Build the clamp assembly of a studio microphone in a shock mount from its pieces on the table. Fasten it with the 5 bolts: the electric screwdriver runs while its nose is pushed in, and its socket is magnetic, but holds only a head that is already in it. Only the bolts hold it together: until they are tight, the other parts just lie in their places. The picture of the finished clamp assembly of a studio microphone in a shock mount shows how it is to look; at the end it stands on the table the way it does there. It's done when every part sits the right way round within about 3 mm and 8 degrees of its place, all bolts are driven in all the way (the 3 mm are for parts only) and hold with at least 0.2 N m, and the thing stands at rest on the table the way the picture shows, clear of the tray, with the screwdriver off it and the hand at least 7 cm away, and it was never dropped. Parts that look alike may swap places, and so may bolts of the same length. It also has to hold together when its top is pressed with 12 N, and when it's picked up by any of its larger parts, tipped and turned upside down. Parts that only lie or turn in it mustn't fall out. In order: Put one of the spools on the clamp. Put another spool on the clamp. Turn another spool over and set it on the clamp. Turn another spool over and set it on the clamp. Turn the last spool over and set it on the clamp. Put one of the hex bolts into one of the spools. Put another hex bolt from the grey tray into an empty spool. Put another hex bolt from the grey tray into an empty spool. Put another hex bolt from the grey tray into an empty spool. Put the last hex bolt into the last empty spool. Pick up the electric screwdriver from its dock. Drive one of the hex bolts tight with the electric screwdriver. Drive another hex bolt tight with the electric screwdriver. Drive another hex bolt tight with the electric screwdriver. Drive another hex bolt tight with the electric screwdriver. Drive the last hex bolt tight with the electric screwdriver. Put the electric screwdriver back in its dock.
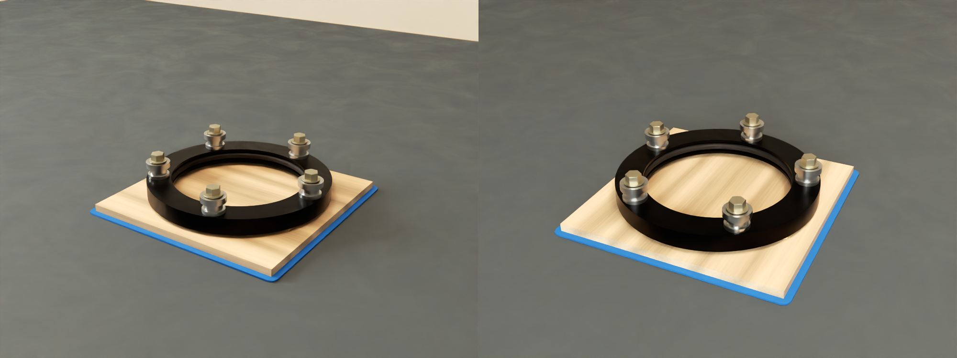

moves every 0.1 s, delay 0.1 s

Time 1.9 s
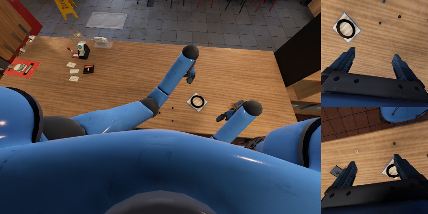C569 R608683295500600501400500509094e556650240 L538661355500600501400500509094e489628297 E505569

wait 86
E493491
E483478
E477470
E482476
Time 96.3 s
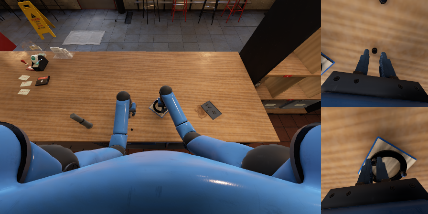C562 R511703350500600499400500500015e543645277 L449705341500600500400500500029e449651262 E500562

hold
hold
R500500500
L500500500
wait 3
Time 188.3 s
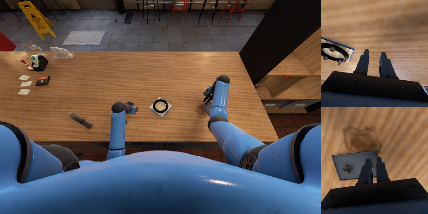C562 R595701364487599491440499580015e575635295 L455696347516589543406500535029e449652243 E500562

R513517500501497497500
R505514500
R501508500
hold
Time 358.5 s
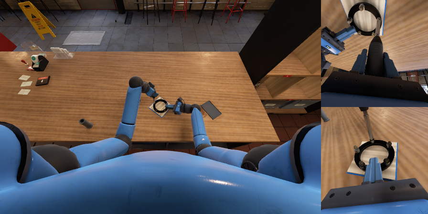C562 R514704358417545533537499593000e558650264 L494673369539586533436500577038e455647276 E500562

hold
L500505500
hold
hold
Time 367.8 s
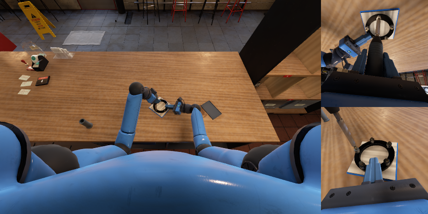C562 R514704358417545533537499593000e558650264 L497669353541586530441500581038e454650265 E500562

L501503501500498500500
hold
L502499501500501500500
hold
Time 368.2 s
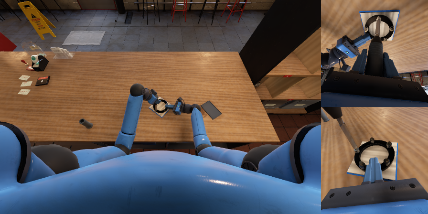C562 R514704358417545533537499593000e558650264 L498671353540586531439500579038e455650264 E500562

hold
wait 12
L500500500
L499501501
hold
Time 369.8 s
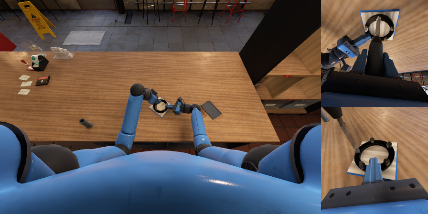C562 R514704358417545533537499593000e558650264 L498671353540586531439500579038e454650264 E500562

L500500500
hold
hold
L500501500
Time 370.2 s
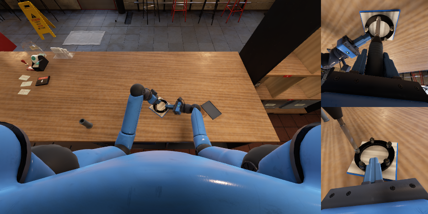C562 R514704358417545533537499593000e558650264 L498671353540586531439500579038e454650264 E500562

hold
L500501500499500500500
hold
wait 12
L500502501
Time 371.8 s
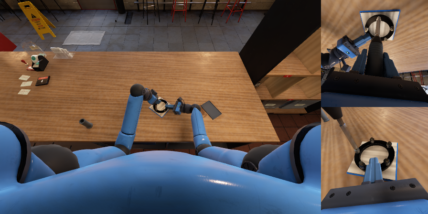C562 R514704358417545533537499593000e558650264 L498671353540586531439500579038e454650264 E500562

L500503501
L500504500
L500504500
L500505500
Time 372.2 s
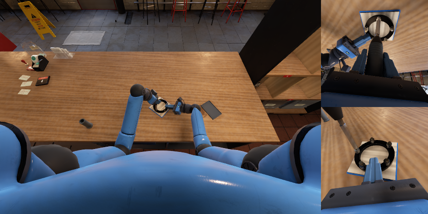C562 R514704358417545533537499593000e558650264 L498671353540586531439500579038e454650264 E500562

L500505501
L500505501
hold
hold
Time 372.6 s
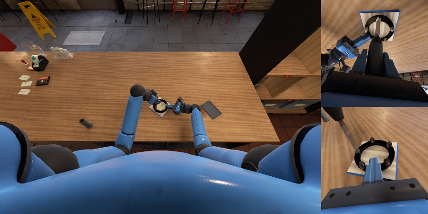C562 R514704358417545533537499593000e558650264 L498672353540586531439500579038e454650264 E500562

hold
L500505500
hold
hold
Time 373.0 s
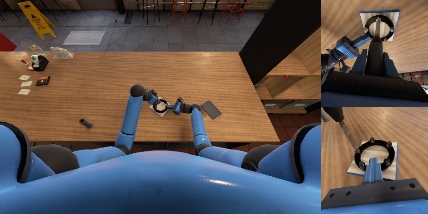C562 R514704358417545533537499593000e558650264 L498672353540586531439500579038e454650264 E500562

L500505500
hold
hold
R500506499 L500505500
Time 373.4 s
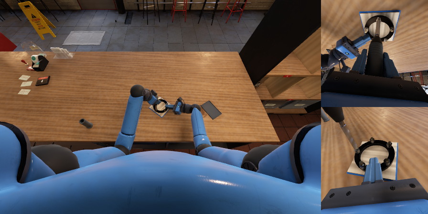C562 R514704358417545533537499593000e558650264 L498672353540586531439499579038e454650264 E500562

hold
hold
L500505501
hold
